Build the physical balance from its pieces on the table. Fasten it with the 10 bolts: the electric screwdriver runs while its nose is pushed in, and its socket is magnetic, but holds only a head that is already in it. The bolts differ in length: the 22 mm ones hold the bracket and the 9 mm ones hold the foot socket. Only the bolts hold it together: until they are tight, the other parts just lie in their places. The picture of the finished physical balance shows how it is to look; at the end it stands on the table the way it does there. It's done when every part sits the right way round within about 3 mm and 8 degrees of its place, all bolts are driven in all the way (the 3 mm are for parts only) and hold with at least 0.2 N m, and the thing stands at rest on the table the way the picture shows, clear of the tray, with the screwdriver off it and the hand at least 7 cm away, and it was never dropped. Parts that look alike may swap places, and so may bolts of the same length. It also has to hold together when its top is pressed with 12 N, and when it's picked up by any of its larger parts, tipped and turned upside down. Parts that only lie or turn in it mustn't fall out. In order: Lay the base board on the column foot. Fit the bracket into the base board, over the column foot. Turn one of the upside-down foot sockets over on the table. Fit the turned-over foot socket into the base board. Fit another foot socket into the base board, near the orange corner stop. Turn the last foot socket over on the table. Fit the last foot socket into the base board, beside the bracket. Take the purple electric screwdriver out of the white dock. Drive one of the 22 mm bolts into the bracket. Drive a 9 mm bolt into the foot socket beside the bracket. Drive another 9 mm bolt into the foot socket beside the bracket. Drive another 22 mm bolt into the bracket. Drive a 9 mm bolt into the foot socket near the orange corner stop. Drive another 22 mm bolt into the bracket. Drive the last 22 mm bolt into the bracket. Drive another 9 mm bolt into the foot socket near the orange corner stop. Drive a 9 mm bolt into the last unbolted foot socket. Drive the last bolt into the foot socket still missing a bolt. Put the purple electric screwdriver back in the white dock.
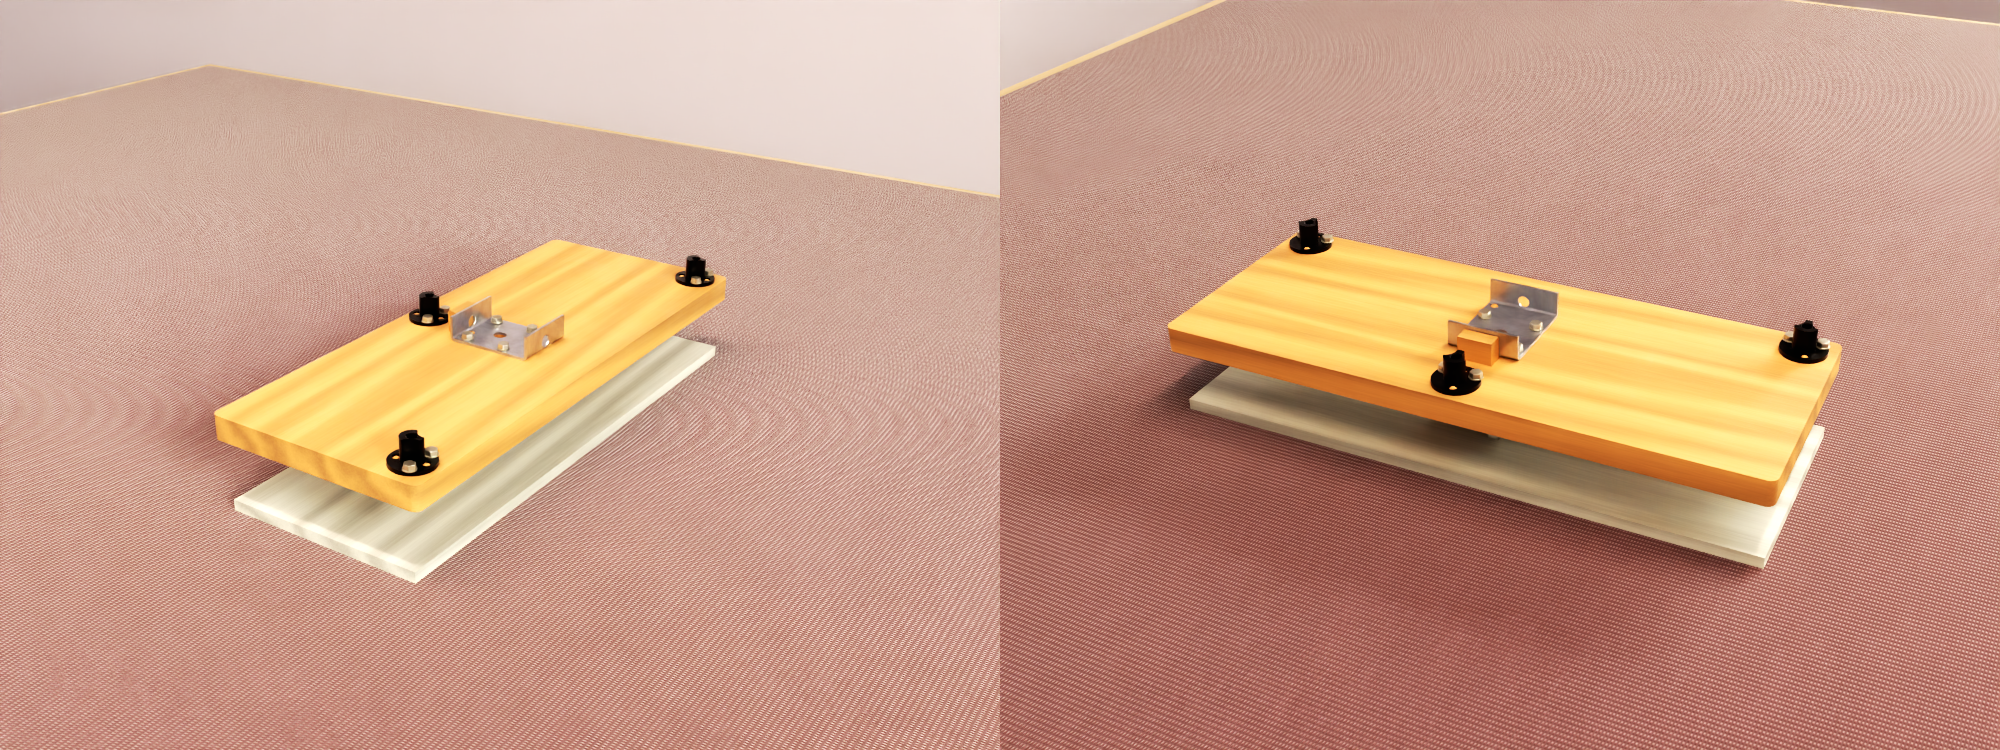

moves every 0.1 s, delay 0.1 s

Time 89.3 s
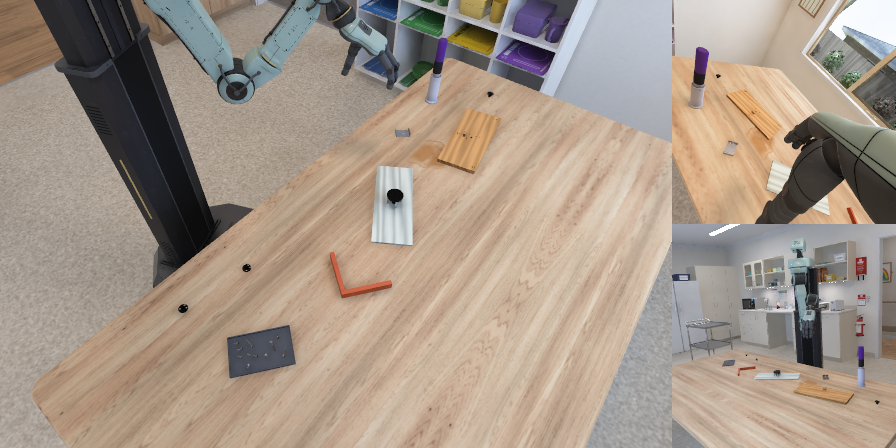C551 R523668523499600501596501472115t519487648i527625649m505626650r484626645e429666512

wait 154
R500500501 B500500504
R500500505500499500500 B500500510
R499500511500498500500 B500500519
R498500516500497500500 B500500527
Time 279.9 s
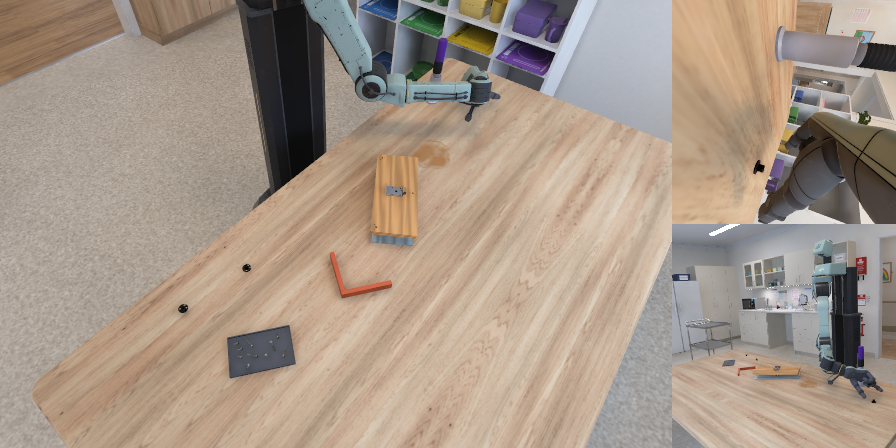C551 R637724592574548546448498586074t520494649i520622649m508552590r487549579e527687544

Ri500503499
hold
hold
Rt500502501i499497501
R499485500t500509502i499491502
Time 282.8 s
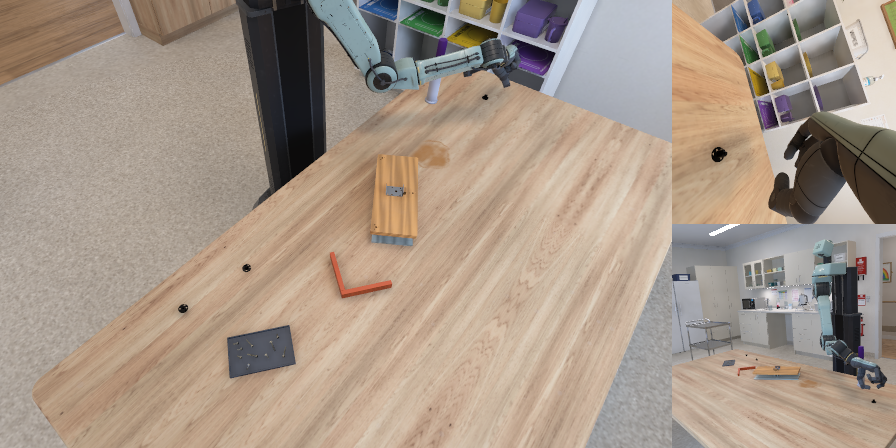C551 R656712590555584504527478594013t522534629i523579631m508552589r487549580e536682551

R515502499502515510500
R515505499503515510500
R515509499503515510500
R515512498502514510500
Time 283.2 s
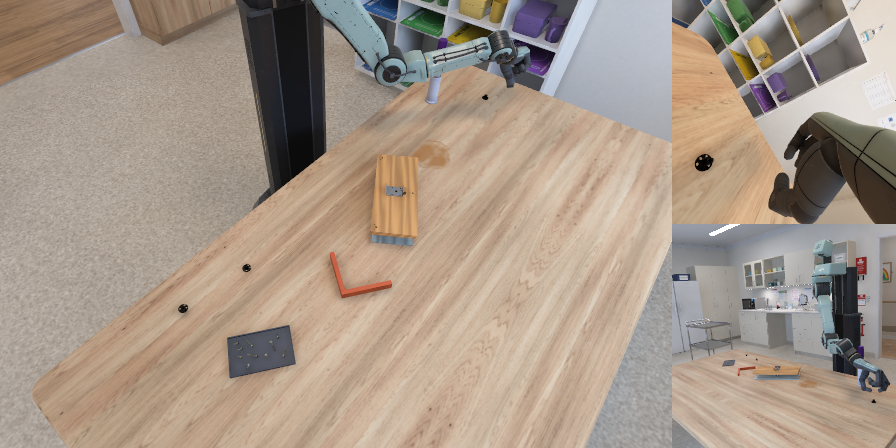C551 R662715589540592496551481584013t522534629i523579631m508552590r487549580e543677554

R515513498502514510500
R514513499503515510500
R514514499503515510500
R515515499502514510500
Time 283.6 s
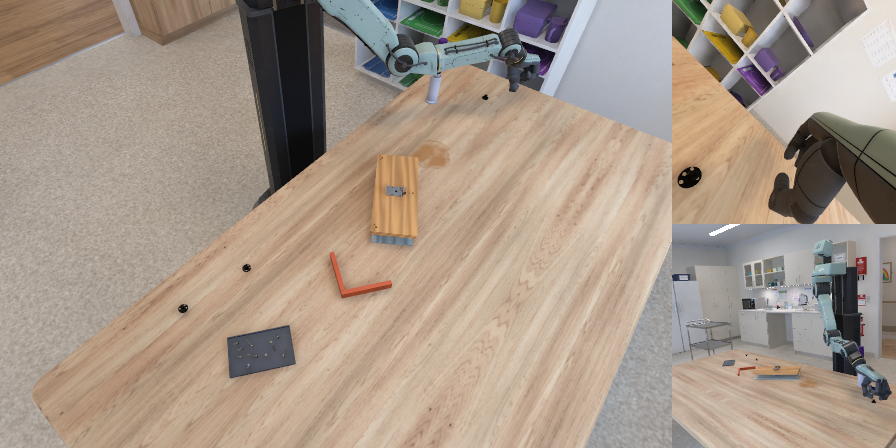C551 R668722588523597493571488569013t522534629i523579631m508552590r487549580e551669556

R514515499502514510500
R513513499502513509500
R511511499502511508500
R508508499501509506500
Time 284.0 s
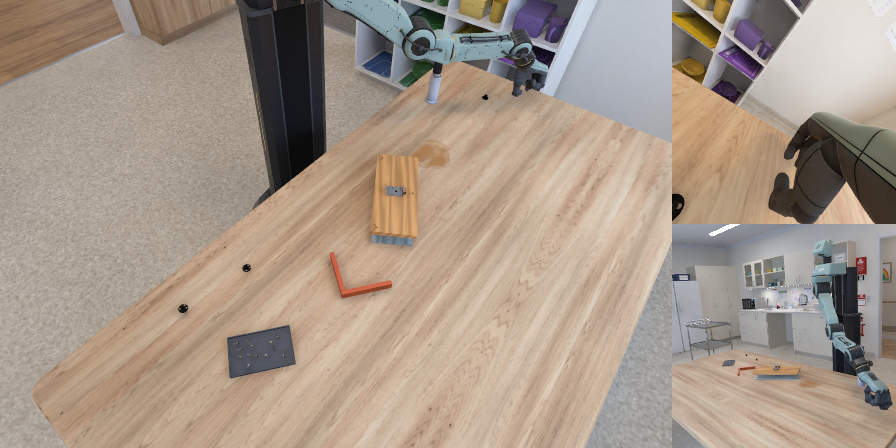C551 R673728588507600493584498554013t522534629i523579631m508552590r487549580e563656559

R504504499501505503500
hold
hold
hold
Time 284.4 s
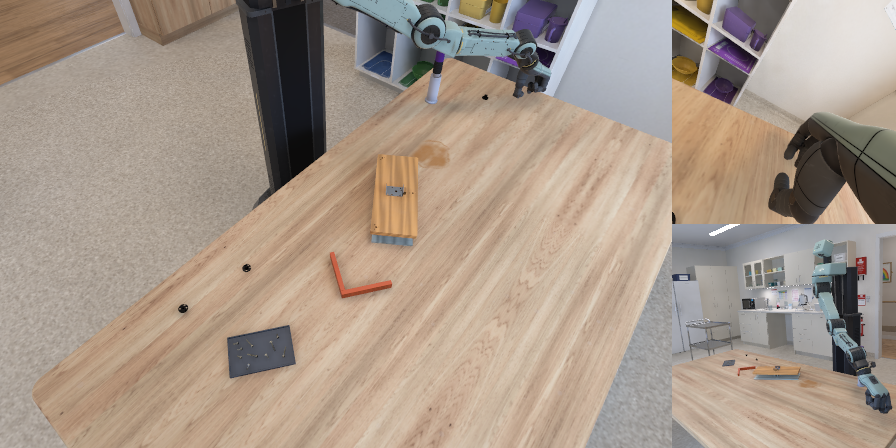C551 R674729587503600493587500550013t522534629i523579631m508552590r487549580e566651560

hold
hold
hold
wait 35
R498500500
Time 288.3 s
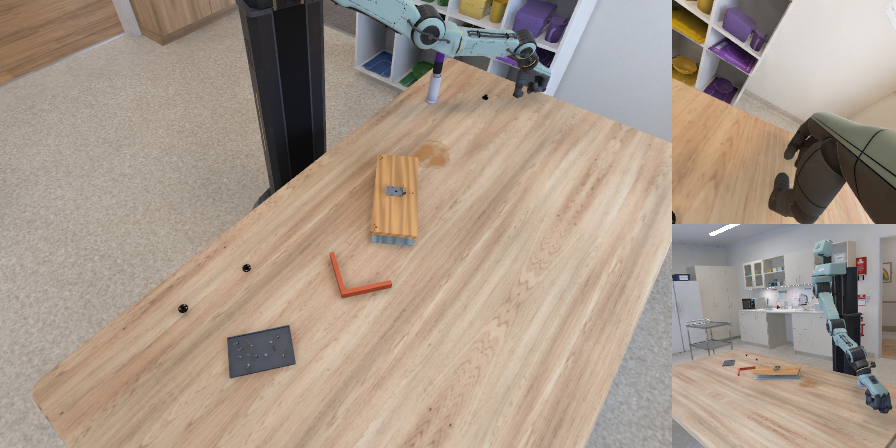C551 R674729587504600493587500550013t522534629i523579631m508552590r487549580e566652560

R491500502501499501500
R481501504503498502500
R472503506505498503500
R465504507506497504500
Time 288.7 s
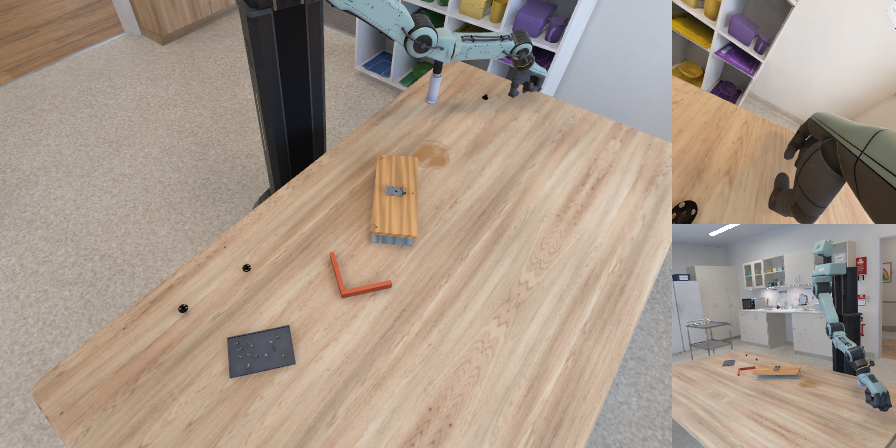C551 R666729589501600497586500552013t522534629i523579631m508552590r487549580e558662558

R461504507507496505500
R459504506507496505500
R461504506507497505500
R467504505506497505500
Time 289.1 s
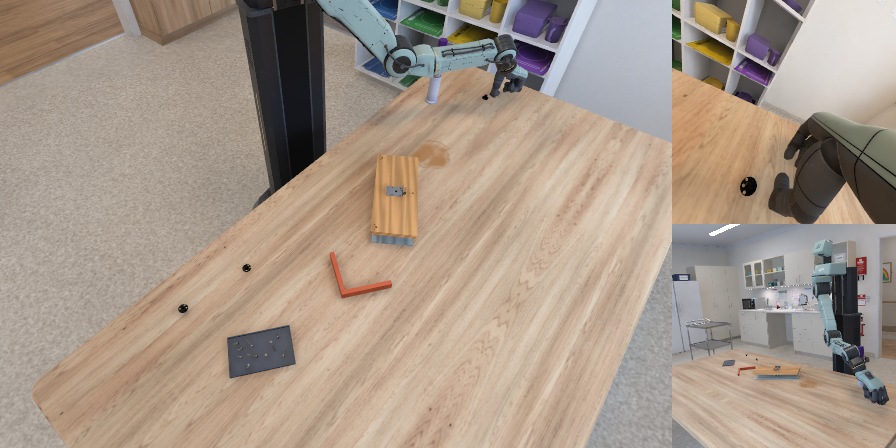C551 R649731592495600507583500556013t522534629i523579631m508552590r487549580e544676556

R475505503504498504500
R483507502503498503500
R491510501502499502500
R498511500
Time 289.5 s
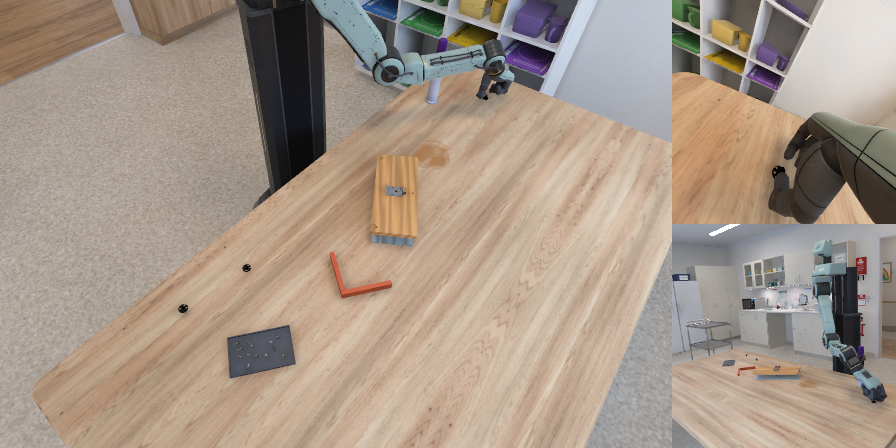C551 R641734594491599511581500558013t522534629i523579631m508552590r487549580e539680554

R500510500
R501507500
R501503499
hold
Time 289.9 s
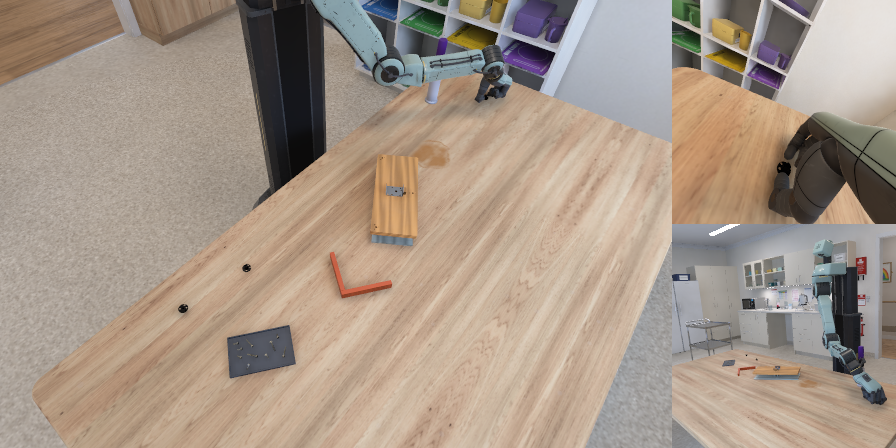C551 R641737594491599512581500558013t522534629i523579631m508552590r487549580e539679554

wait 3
Rt500502500i500498500
Rt500505500i501495500
hold
Ri501495500
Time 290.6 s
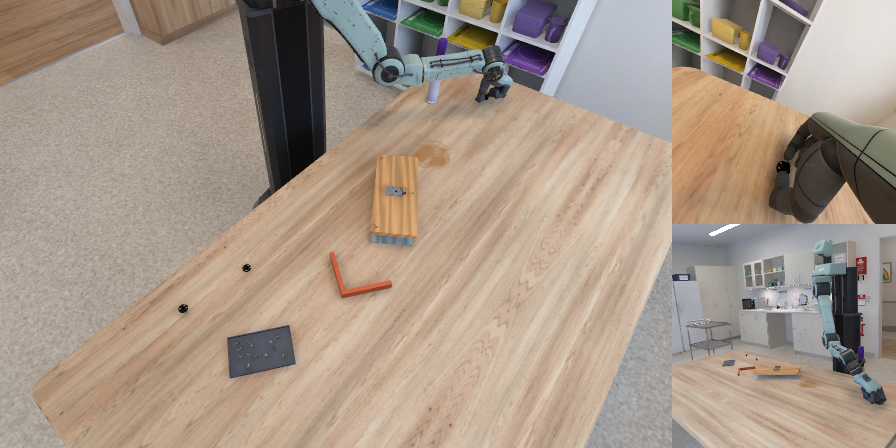C551 R641737593491599512581500558007t522538628i524575630m508552590r487549580e539679554

Ri500495500
Rt500497500i500499500
R499502500t500499499i500498499m500500497r500500497
R499502500m500499496r500500496
R499499500t500502499i500497499
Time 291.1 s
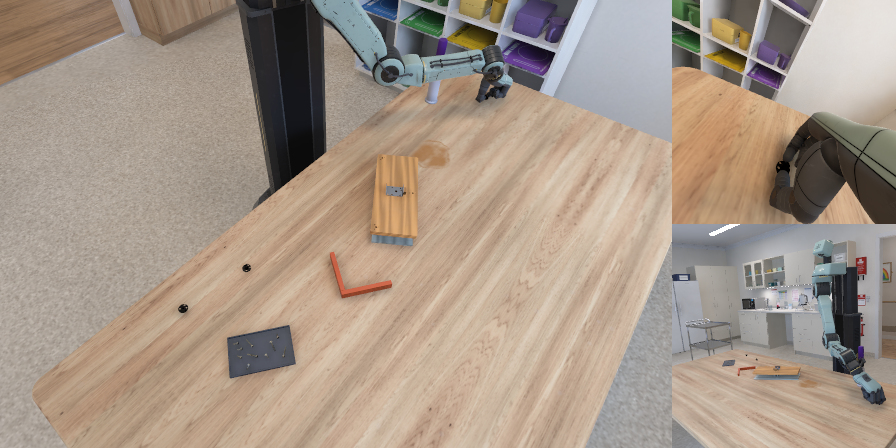C551 R641737593491599512581500558007t522537628i524574630m508553588r487549578e539679554

R499494500m500500496r500500497
R500490501r500500497
R500489501m500500497r500501497
R500493500m500500498
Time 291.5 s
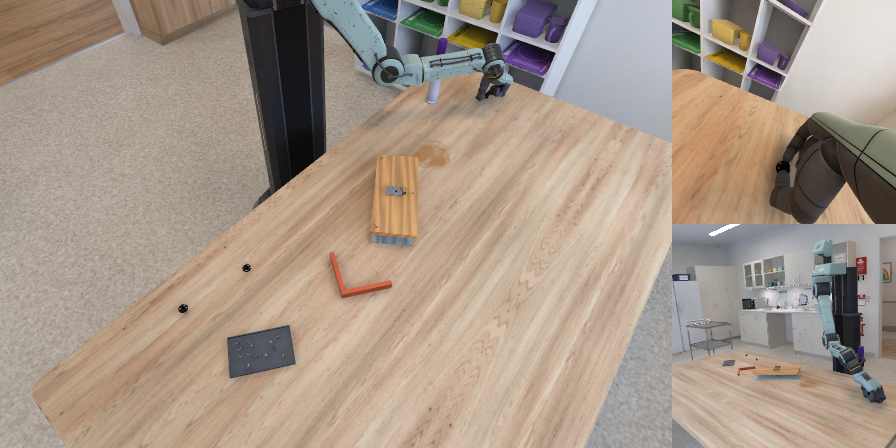C551 R641734594491599512581500558007t522537628i524573630m508552583r487549574e539680554

R500497500
hold
hold
hold
hold
